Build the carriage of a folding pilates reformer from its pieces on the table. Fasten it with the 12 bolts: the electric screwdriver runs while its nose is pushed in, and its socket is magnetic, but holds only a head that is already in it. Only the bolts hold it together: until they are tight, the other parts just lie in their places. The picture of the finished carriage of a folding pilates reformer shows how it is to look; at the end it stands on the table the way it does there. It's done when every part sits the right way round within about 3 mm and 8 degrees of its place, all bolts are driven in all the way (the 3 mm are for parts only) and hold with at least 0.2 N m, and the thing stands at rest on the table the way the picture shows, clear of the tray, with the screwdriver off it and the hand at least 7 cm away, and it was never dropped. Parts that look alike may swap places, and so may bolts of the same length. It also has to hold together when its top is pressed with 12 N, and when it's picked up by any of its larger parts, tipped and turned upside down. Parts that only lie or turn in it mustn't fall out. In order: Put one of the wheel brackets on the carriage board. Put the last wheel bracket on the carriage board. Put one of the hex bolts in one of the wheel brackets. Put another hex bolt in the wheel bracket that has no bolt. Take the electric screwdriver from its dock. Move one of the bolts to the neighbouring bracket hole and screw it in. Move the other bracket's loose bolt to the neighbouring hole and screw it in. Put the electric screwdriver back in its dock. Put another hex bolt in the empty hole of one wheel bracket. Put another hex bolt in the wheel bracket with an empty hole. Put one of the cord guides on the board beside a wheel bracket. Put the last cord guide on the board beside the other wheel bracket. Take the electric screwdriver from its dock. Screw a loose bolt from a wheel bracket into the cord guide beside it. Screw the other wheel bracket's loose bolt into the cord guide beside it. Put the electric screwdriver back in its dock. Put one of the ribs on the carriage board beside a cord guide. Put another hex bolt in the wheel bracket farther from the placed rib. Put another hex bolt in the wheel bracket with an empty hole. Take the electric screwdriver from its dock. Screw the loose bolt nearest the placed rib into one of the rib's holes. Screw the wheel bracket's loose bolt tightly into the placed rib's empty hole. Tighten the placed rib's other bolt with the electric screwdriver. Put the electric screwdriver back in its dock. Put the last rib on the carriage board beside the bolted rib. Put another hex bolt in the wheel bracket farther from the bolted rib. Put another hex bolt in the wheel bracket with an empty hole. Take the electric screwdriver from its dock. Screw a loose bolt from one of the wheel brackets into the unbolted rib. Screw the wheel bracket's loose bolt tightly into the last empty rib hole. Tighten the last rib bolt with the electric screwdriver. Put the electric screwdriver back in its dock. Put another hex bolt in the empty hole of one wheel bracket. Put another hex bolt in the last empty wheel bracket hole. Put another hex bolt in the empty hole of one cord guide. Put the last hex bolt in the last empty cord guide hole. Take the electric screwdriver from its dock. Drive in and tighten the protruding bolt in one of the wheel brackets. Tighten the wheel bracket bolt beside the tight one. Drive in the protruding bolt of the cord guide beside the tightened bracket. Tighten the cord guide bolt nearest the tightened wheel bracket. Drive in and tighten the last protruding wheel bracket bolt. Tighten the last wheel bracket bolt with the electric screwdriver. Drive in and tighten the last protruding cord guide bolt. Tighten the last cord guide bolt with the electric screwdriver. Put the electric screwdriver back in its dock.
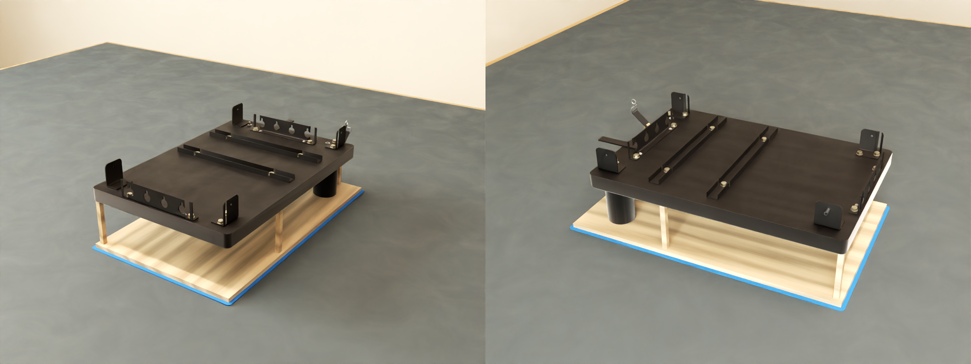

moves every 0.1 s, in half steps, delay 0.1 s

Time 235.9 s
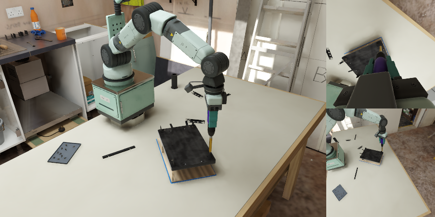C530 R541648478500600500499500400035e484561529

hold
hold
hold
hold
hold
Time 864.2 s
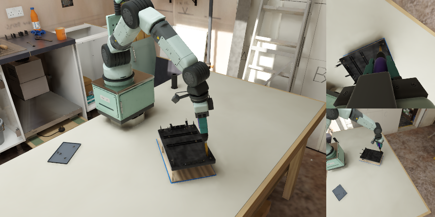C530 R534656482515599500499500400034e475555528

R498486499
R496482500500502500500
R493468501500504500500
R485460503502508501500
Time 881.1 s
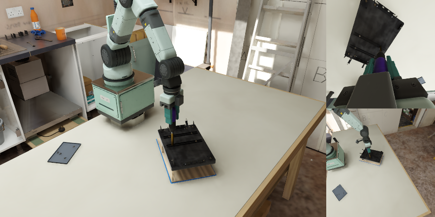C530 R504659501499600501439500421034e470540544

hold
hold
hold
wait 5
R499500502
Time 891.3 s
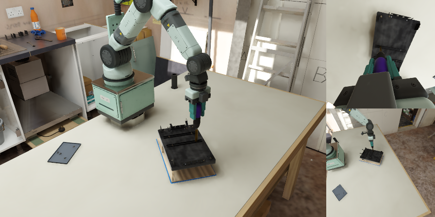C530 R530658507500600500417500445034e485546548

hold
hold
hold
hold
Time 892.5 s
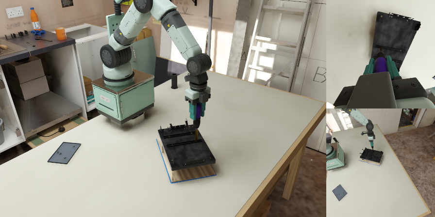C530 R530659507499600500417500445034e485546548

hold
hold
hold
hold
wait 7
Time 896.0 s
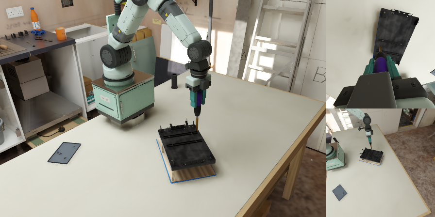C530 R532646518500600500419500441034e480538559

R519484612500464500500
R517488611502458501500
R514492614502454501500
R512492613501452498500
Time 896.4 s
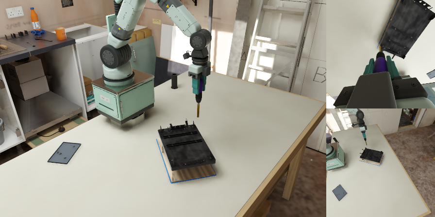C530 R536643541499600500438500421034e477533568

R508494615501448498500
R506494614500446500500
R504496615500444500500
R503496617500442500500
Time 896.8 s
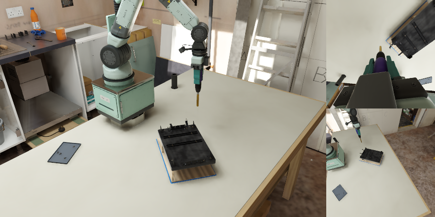C530 R537642568500600500477500403034e475531576

R501496616502440501500
R498496612502440501500
R493496613501438498500
R489496616501438498500
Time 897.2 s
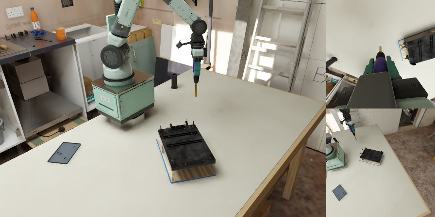C530 R536641592500600500521500402034e475530582

R491496612500440500500
R488496613500440500500
R485496611500440500500
R480496613500442500500
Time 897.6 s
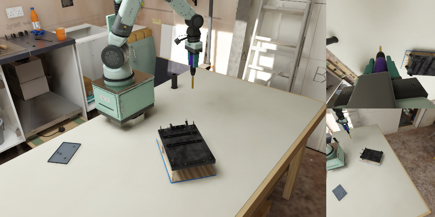C530 R533641616500600499561500420034e476531588

R478498612500444500500
R476498611500446500500
R473498611502448501500
R472500610502452501500
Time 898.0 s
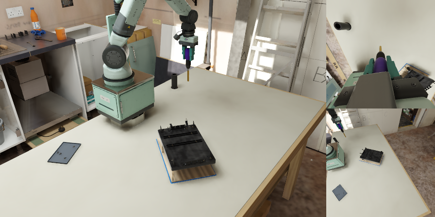C530 R529641637500600499584499446034e481533594

R470502609500456500500
R468502608500460500500
R465504609500462500500
R465508606502468501500
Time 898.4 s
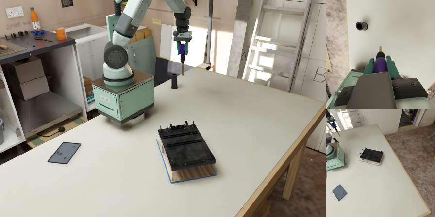C530 R521641662500600499598500478034e486538604

R463512605502480501500
R466518596500490500500
R472526578
R479532557
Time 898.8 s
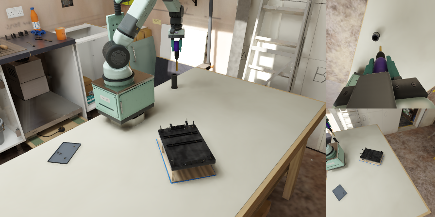C530 R515645680500600499599500489034e490544617

R488536533
R497532514
R499516502
hold
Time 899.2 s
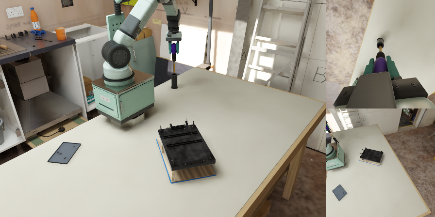C530 R512652687500600499599500488034e492548622

R501498498
hold
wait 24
R499502502
R499508502
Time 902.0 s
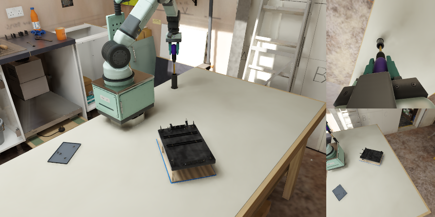C530 R512652686500600499599500488034e492548622

R499512502
R500512500
R500520500
R500532500
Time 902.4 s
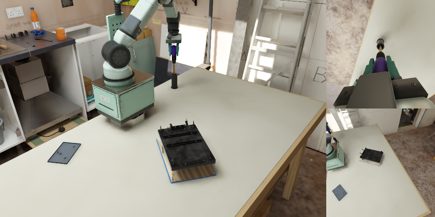C530 R512654687500600499599500488034e493549623

R500546500
R500554500
R500556500
R500556500
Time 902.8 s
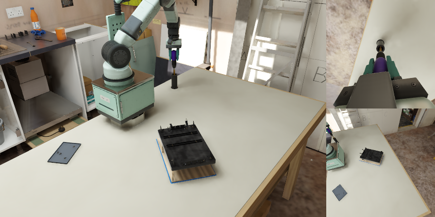C530 R512665687500600499599500488034e496555627

R500546500
R500536500
R500524500
R500516500
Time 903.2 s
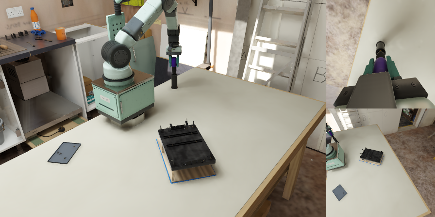C530 R512675687500600499599500488034e498559630

hold
R500502500
hold
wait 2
Re492494507
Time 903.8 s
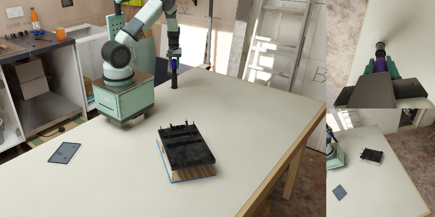C530 R512676687500600499599500488034e498560631

R500500500500500500526
hold
hold
hold
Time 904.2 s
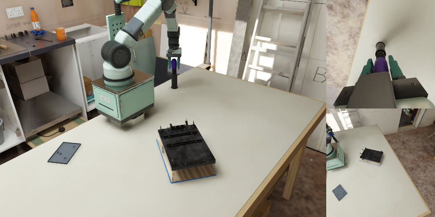C530 R512676687500600499599500488060e497559631

hold
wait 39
R500486500
R500464500
R500436500
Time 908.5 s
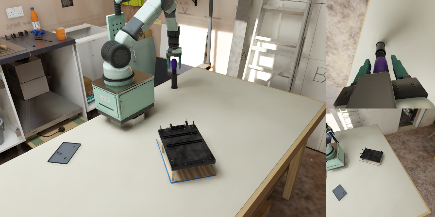C530 R512671687500600499599500488060e496557630

R498414499
R503412490500502500500
R511430472500508500500
R521454443500514500500
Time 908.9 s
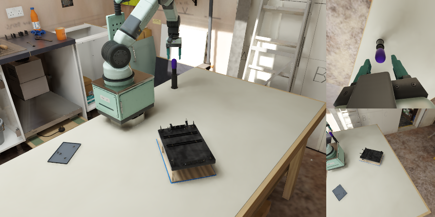C530 R514655683500600499599500485060e492548623

R530472418500520500500
R535484402500524500500
R532492399500526500500
R531496393500528500500
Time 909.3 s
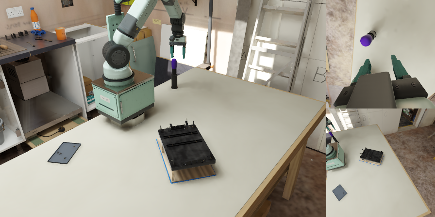C530 R520652665500600500595500470060e489541610

R527500391497530501500
R524504394498532499500
R518506391500534500468
R515508389500536500500
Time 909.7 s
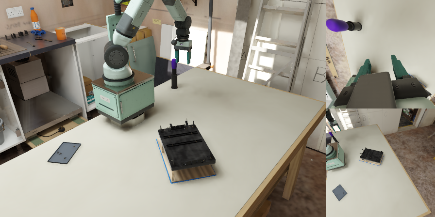C530 R526653640500600500584500446049e486537599

R513506392500536500500
R508508389498538499500
R501508390498538499500
R496510390500540500500
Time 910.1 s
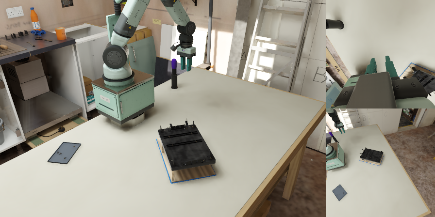C530 R527654619500600499569499428028e482534591

R492512389500542500500
R485512388500544500500
R482512391498544499500
R476512392497544501500
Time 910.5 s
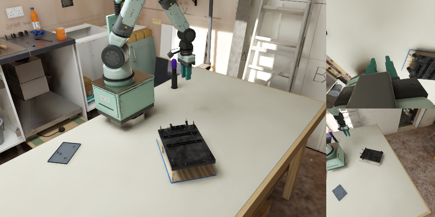C530 R525657596500600500544499410028e478532583

R469514393499544502500
R465514395500544500500
R460514397498546499500
R453514400498548499500
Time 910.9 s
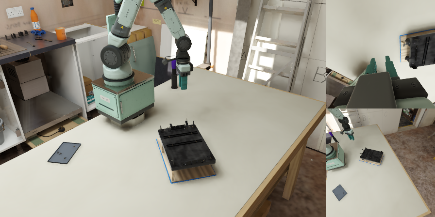C530 R517660571500600499508499400028e475531576

R451516401500548500500
R448516406503546499500
R443518410504546498500
R438518412506548497500
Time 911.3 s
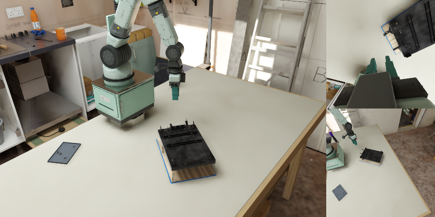C530 R507663554501600501478501402028e472532567

R431518415508548498500
R428518420508548498500
R426518423510548499500
R424516427510546499500
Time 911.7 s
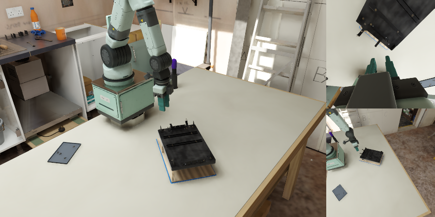C530 R492667537504600507446508416028e465534553

R417518427512546500500
R412520436513546501500
R411522442513546501500
R408520448513544501500
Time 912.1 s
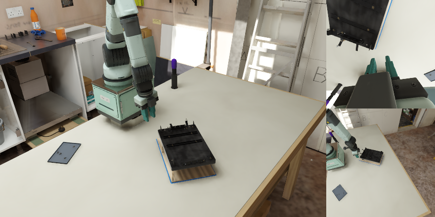C530 R472672521509598516419516443028e454538540

R406520451515544502500
R406520455516542504500
R403520461516540504500
R400522466516540504500
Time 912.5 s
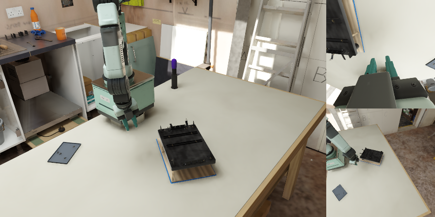C530 R452676512512596524406519472028e443543531

R397524471516540504500
R397524476516538504500
R396524480518536505500
R393526485517534507500
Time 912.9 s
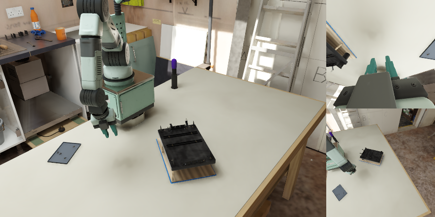C530 R430681507517593532401517502028e432551522

R395528491517532507500
R395528495515530506500
R395528498515530506500
R397530503514528508500
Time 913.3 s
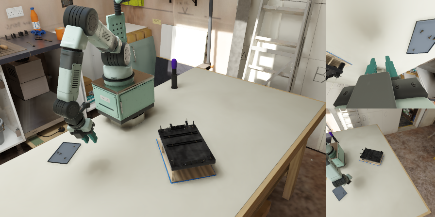C530 R411686506520591537403512522028e421561516

R395536507516526509500
R401540508514522508500
R410542509512520507500
R429546508509516505500
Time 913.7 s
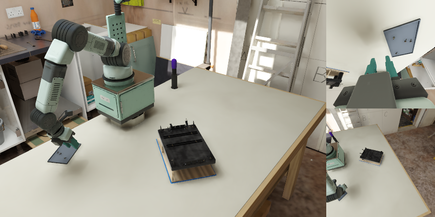C530 R388695508522587543409503541028e410573511

R449548508507512504500
R470544504504508505500
R487536502
R496524500500502500500
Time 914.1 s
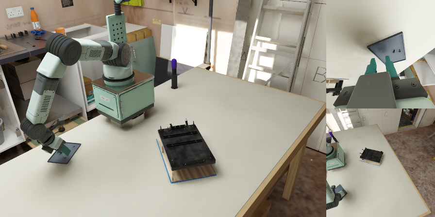C530 R383703508523587545411500545028e405583508

hold
R500502500
hold
hold
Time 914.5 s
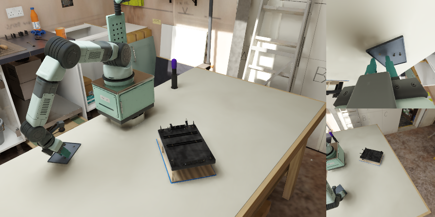C530 R383704509523586545411500546028e404584508

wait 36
R500500500500500500484
R500504500
R500506500
R500508500
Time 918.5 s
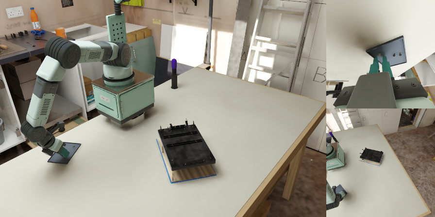C530 R383705509523586545411500546012e404585508

R500508500
R500508500
R500508500
R500506500
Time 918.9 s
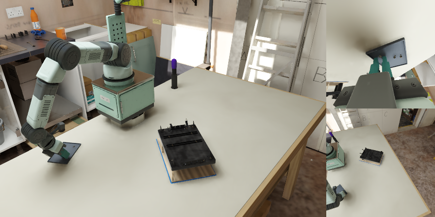C530 R383706508523586545411500546012e404586508

R500504500
hold
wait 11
R500502500500500500488
hold
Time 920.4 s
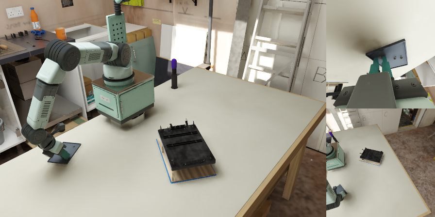C530 R383707508523586545411500546012e404587508

R500500500
hold
hold
hold
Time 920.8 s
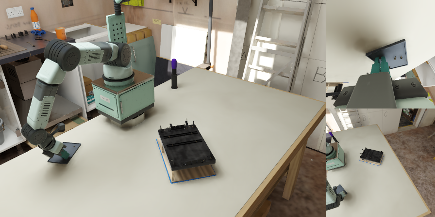C530 R383707508523586545411500546006e404587508

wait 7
R500496500
R500492500500506500500
R501492498500518500500
R501494498500534500500
R502496497500552500500
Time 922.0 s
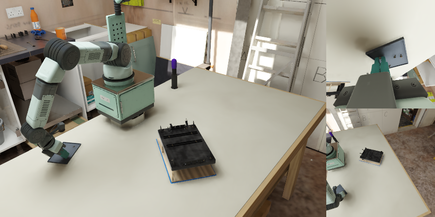C530 R383706508528587541417500556006e402586509

R504498498500564500500
R505498496500572500500
R504500493500574500500
R501500494498578499500
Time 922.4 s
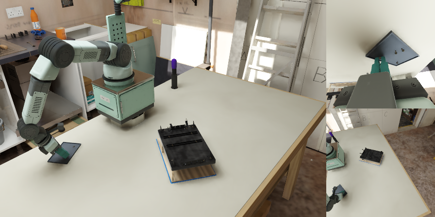C530 R384705508543587526449500586006e394584513

R501500494498576499500
R499500493500572500500
R499502495500562500500
R498504496500550500500
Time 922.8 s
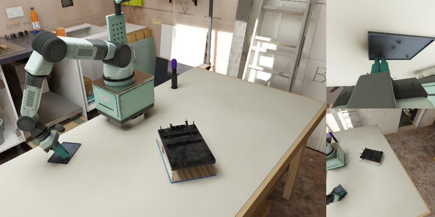C530 R384706506550587500499500600006e387581520

R499504497500536500500
hold
hold
R500502500500500500500
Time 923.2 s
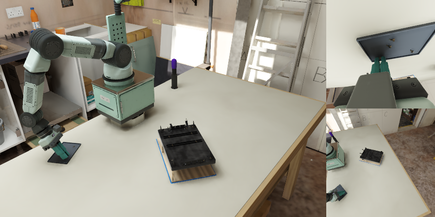C530 R384706506549587490520500598006e385580522

hold
hold
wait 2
R500502500
R502504501
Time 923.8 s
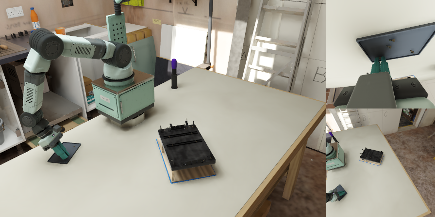C530 R384707506549587490520500598006e385580522

R502504501
R500502500500500500514
R500502500500500500506
R500500500
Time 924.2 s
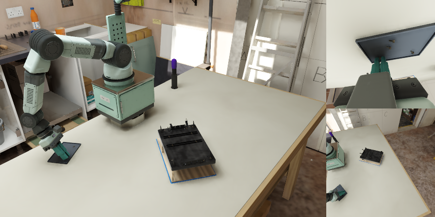C530 R384707506549587490520500598008e385581522

hold
hold
hold
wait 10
R500500500499500497500
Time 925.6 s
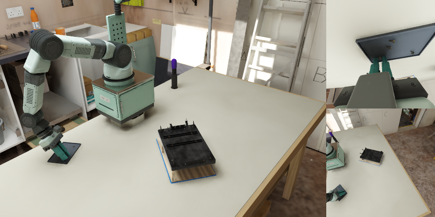C530 R384707506549587490520500598012e385581522

R500496500497500489500
R498490499494500478500
R497488501493500468500
R497488501492500458516
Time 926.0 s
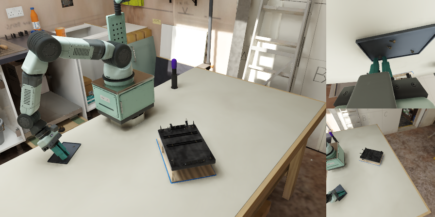C530 R384705506563576487520500598012e380585524

R497488501490500453500
R497488501489500450500
R497490501488500452500
R495494501489500455500
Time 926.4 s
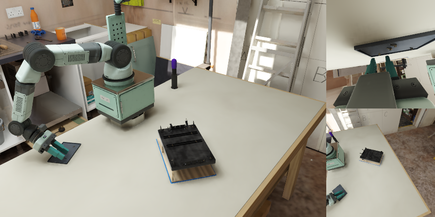C530 R383703506583553483520500598028e369599530

R497498501490500465500
R497500501494502474500
R498500499497502485500
hold
